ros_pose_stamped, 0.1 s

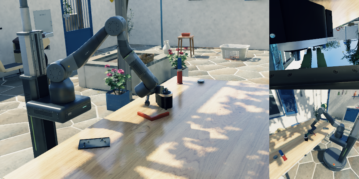R 516 382 872, -1 97 -25, -100 -1 1, 12. Base. Camera 1391 -1274 1441, -52 80 -29, 85 53 -5
pose: {position: {x: 0.5155, y: 0.3825, z: 0.8722}, orientation: {x: -0.561, y: 0.557, z: 0.437, w: 0.430}}
gripper: {position: 0.0123}
base: {forward: 0.0000, left: 0.0000, turn_left: 0.000}

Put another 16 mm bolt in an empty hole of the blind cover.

pose: {position: {x: 0.5155, y: 0.3825, z: 0.8722}, orientation: {x: -0.561, y: 0.557, z: 0.436, w: 0.430}}
base: {forward: 0.0000, left: 0.0002, turn_left: 0.000}
